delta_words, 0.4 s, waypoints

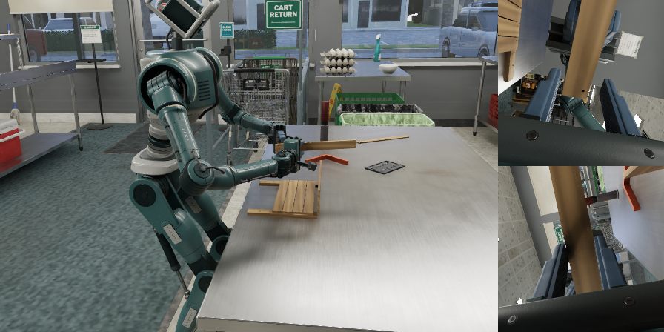R 175 461 1577, 40 0 92, 0 100 0, 30. L 113 460 1613, 7 0 -100, 0 -100 0, 44. Base. Camera 631, -1 32 95, 100 2 0

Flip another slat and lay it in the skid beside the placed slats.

R right 0 tipaway 0 close 30 L right 8 down 1 near 19 tipaway 0
